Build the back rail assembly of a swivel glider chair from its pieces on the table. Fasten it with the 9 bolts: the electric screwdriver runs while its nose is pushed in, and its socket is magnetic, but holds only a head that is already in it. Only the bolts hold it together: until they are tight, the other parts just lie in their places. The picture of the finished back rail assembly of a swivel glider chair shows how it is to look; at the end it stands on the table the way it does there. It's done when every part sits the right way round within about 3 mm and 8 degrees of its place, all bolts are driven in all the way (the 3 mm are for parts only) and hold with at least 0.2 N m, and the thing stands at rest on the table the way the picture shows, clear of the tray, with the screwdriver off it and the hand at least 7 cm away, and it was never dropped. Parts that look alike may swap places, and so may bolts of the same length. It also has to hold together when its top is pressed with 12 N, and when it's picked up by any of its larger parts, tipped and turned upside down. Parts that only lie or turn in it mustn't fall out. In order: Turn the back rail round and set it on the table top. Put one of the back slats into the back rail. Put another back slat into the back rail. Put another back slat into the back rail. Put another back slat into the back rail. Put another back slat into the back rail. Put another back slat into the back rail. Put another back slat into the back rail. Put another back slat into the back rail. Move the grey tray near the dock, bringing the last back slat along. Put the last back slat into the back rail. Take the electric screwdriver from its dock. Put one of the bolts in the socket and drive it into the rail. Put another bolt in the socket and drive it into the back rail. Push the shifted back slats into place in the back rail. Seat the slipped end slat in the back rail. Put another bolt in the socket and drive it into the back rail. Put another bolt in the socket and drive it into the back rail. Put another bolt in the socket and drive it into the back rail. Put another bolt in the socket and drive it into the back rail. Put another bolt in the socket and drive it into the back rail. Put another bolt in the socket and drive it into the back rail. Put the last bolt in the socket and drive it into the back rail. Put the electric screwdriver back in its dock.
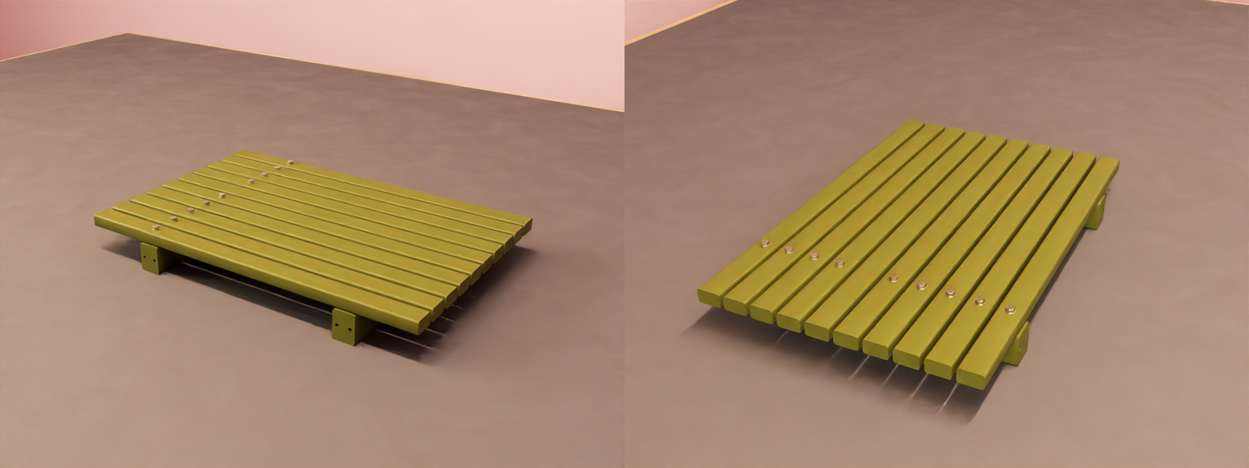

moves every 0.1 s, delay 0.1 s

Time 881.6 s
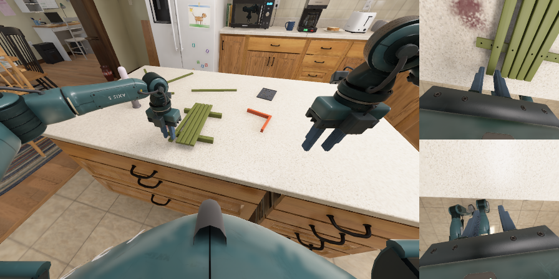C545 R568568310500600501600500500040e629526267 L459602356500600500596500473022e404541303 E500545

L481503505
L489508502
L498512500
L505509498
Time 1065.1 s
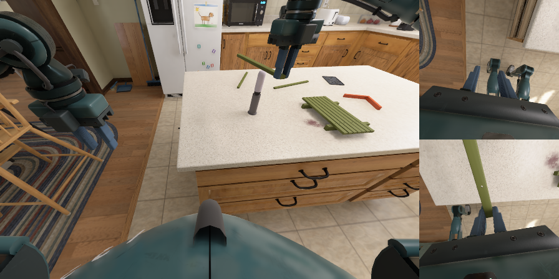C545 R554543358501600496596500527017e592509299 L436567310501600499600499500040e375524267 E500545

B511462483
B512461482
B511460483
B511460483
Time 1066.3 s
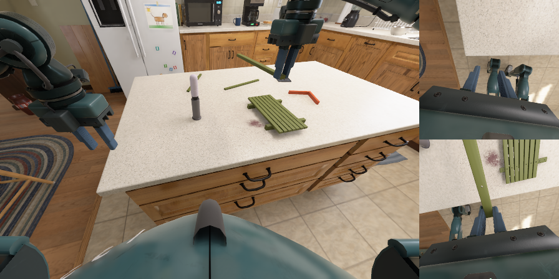C545 R554543358501600495596500527017e592509299 L436567310500600499600500500040e375524267 E500545

B507478490
B506481492
B505485493
B503488495
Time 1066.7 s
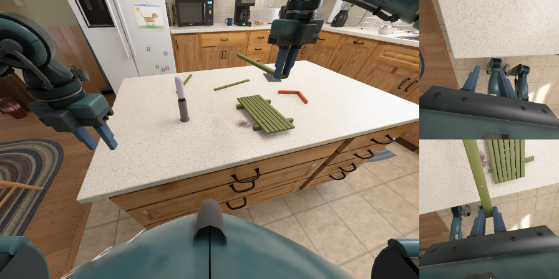C545 R554543358501600495596500527017e591509299 L436567310500600499600500500040e374524267 E500545

B502492496
B501496498
hold
hold
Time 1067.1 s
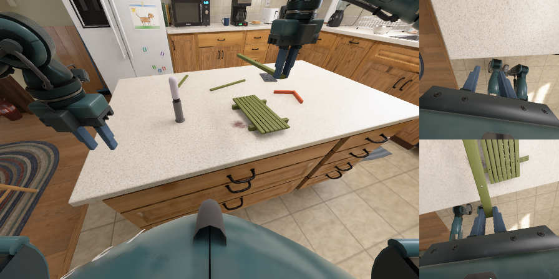C545 R554543358501600495596500527017e592509299 L436567310500600499600500500040e375524267 E500545

hold
hold
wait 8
R500504500
R500514500
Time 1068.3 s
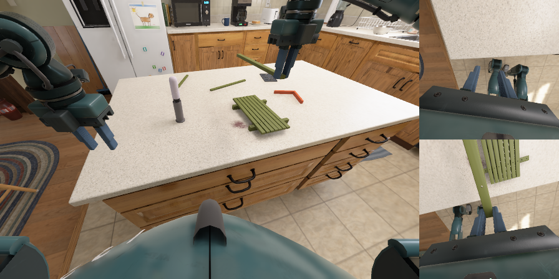C545 R554543358501600495596500527017e592509299 L436567310501600499600499500040e375524267 E500545

R500526501
R500536501
R500542501
R500545501
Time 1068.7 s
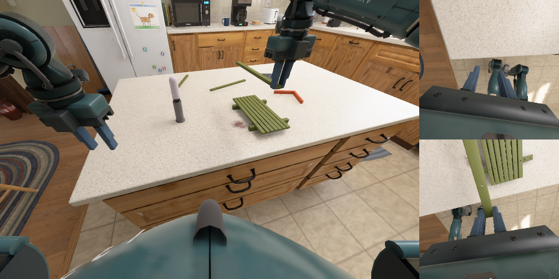C545 R554553358502600495596500527017e595513299 L436567310501600499600499500040e375524267 E500545

R501545501
R500546500
R501545499
R500542498
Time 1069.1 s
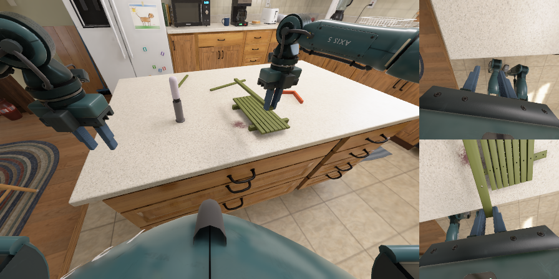C545 R554575358501600495596500527017e599524301 L436567310501600499600499500040e375524267 E500545

R500537498
R500528499e501509501
R500517500
R499506500
